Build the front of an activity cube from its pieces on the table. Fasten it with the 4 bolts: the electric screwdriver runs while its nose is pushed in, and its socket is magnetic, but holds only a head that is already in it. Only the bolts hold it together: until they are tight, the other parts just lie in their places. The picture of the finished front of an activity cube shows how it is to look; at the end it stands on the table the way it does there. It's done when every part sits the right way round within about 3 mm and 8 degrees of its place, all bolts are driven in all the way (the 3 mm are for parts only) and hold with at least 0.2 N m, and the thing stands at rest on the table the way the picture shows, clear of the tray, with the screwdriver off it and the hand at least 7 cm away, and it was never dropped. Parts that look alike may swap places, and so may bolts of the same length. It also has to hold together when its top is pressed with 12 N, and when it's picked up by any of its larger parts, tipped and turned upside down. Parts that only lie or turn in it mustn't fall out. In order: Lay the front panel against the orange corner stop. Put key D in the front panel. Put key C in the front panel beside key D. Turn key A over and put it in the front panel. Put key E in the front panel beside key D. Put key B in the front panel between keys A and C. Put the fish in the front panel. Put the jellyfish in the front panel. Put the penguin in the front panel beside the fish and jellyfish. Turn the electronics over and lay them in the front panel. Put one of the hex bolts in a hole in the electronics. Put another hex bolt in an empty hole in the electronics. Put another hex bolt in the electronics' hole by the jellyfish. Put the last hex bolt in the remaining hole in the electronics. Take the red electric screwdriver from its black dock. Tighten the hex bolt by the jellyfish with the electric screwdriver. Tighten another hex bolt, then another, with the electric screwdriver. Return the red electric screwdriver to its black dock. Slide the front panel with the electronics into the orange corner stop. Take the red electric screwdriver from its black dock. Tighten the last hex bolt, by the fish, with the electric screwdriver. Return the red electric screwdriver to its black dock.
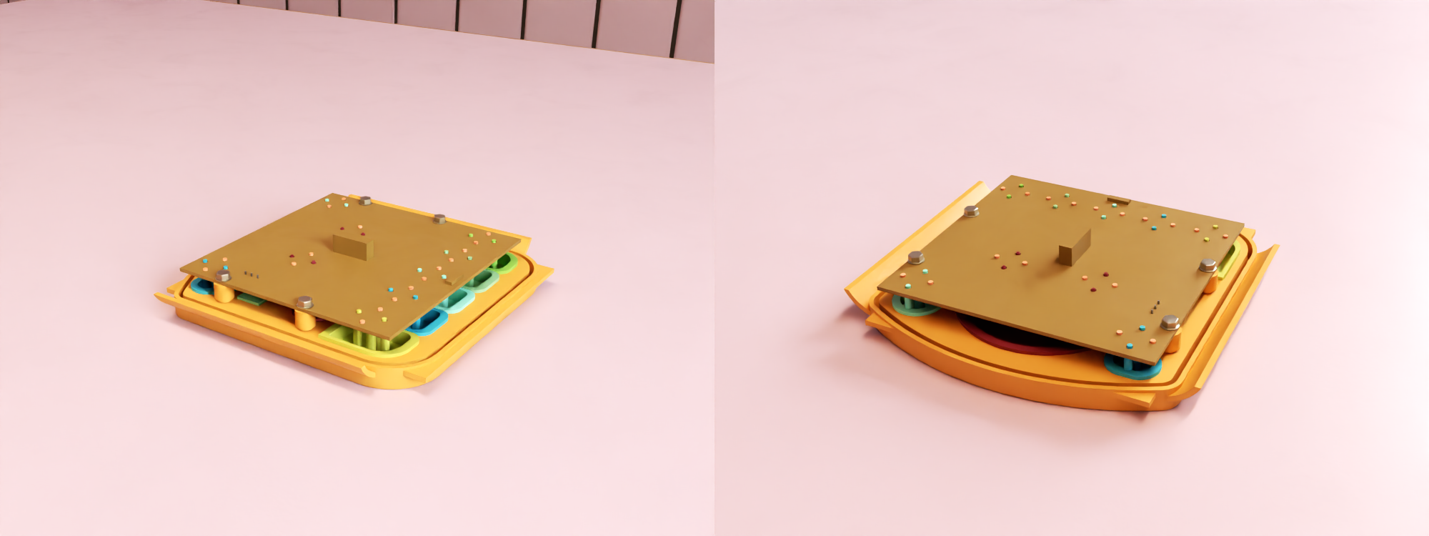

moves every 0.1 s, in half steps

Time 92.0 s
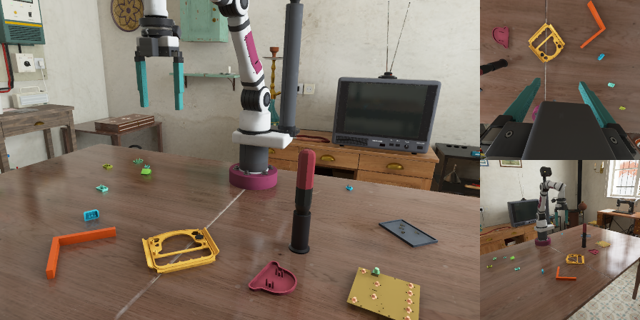C517 R457526430501600500407501537080

hold
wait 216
R500500500500500500460
R503510493500502500460
R506522483500504500460
R512540470500512500460
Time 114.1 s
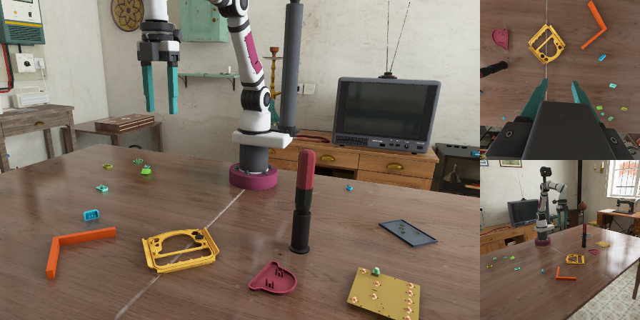C517 R457528428501600501408500538049

R517556459500522500471
R519564460500530500500
R519568465498534499500
R518568466497534501500
R518566466497536501500
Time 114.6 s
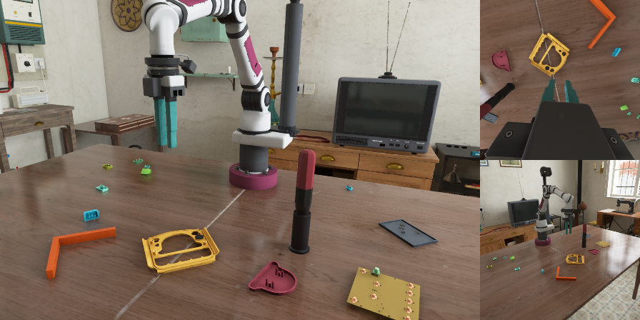C517 R462545418500600501420500560020

R513568466498536499500
R512572466498536499500
R512578466499536502500
R516584466497536501500
R515586463498532499500
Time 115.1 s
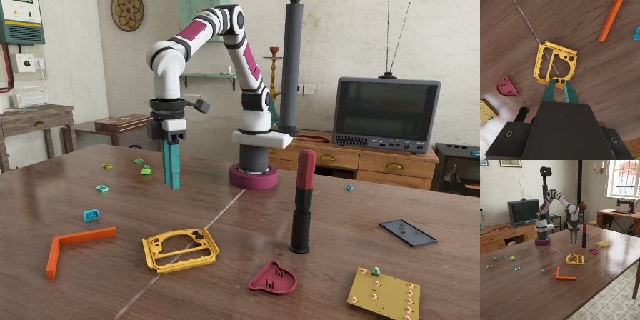C517 R466567409500600501446499584020

R514590460498530499500
R512590464497524501500
R511588472497520501500
R508570484498512499500
R503550493498506499500
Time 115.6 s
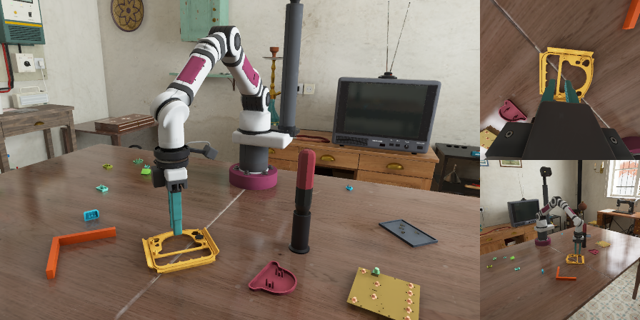C517 R468588402500600502461498592020

R501526498
R500510500
hold
hold
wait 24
R503506499
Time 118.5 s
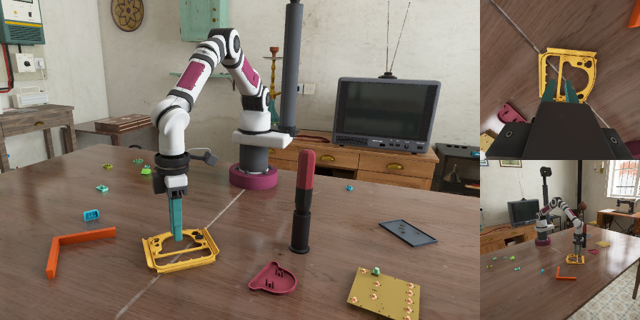C517 R468590402500600501462499592020

R504516500
R507530503
R511540505499500502500
R511540505
R506532501
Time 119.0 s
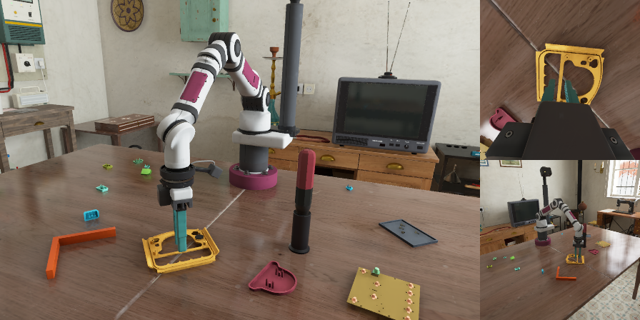C517 R470598403500600501462499592020

R502524501
R500516500
R500510500
R498504499
hold
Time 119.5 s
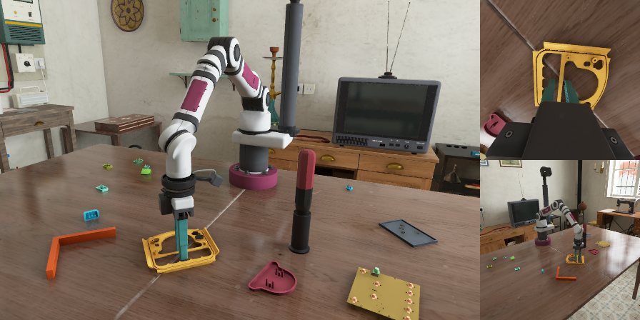C517 R470602403500600501462499592020

R500500500
R500500500500500500480
hold
hold
hold
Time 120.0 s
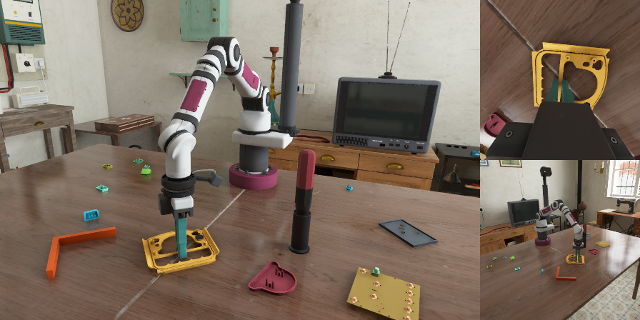C517 R470602403500600501462499592007

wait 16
R500488500
R498474499500504500500
R488464503500522500500
R475462506500544500500
R464472507500562500500
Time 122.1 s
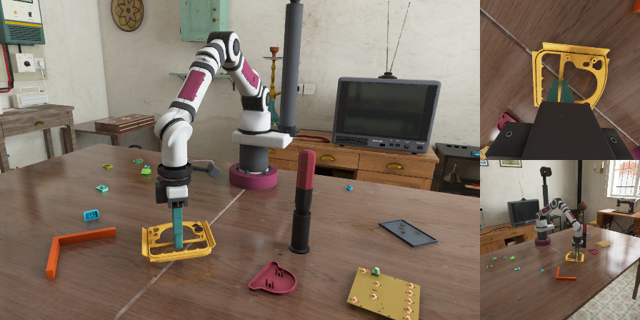C517 R469596403500600501472499596007

R460484506500570500500
R457492507500572500500
R457494507500572500500
R457494507500572500500
R458496505499572502500
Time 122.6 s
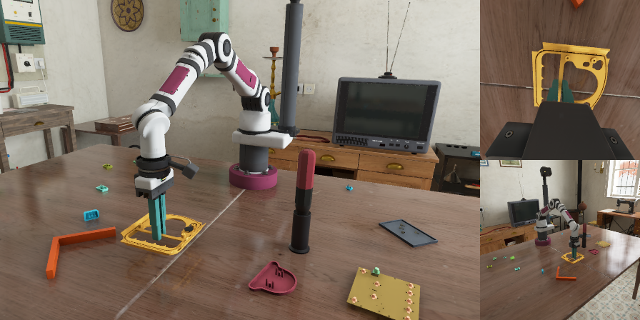C517 R457592405500600501541499591007

R459498503499572502500
R457500502500572500500
R454506503500570500500
R458514505499564502500
R473524505499544502500
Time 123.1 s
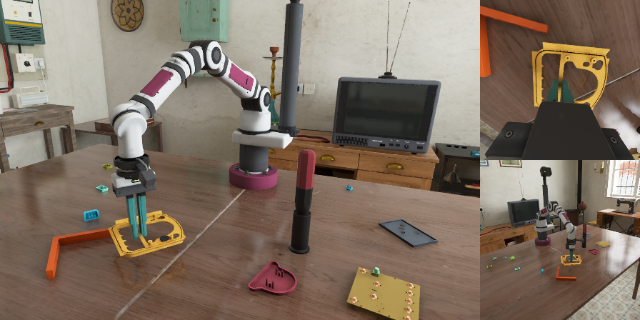C517 R446594407501600501587499549007

R488530503499522502500
R497522501499508502500
hold
R500500500500500500500
hold
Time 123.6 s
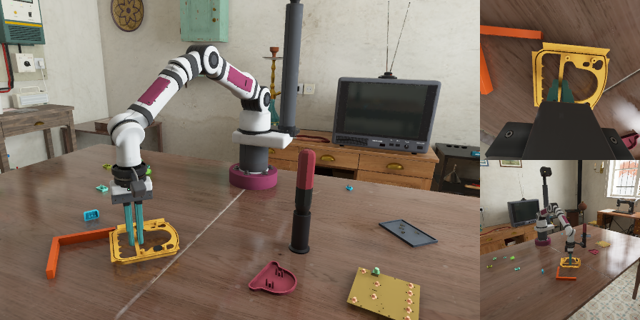C517 R445598407500600501592500540007

hold
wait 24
R498504499
R495510497501500498500
R493514497
R493514497499500497500
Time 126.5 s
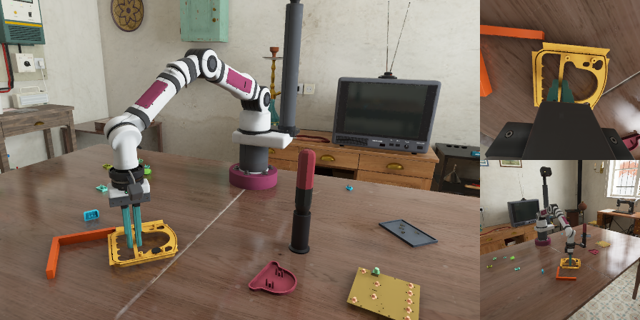C517 R444600407501600502592499540007

R496512500
R497508501
R497506503
R496504505
hold
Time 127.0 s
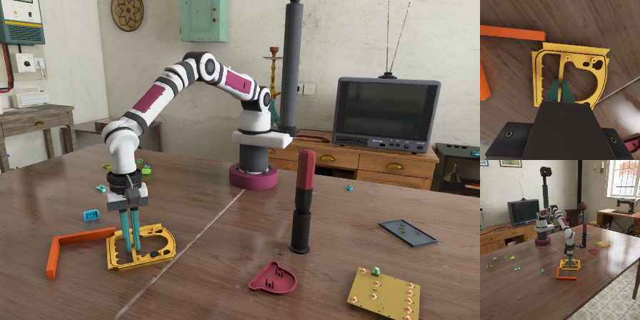C517 R443602407502600501592498540007

R498500504502500501515
R499500502502500501510
R500500500500500500500
hold
R500500500
